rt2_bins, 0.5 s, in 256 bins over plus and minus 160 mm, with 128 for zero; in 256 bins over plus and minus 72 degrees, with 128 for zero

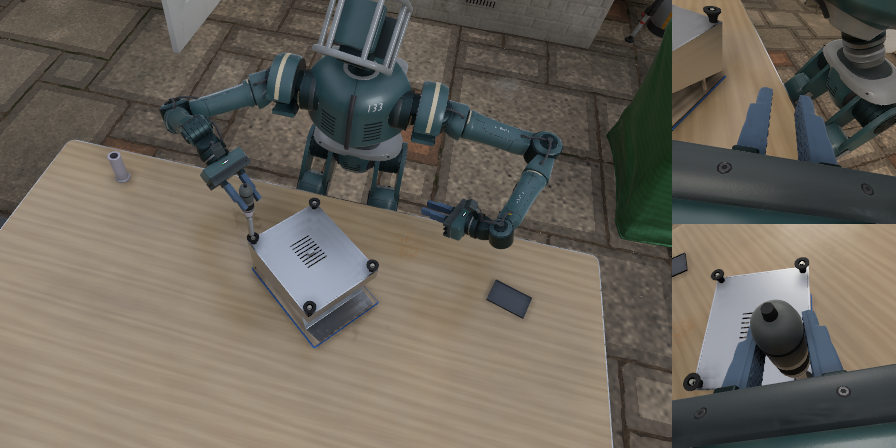R 487 -175 332, 42 74 -53, 87 -50 0, 32. L 294 265 215, -37 -89 -27, -92 40 -4, 22. Base. Camera 1210 154 1332, -58 -9 -81, -23 97 6

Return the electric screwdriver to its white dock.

0 99 55 139 128 128 112 254 128 128 128 128 128 128 205 128 128 128
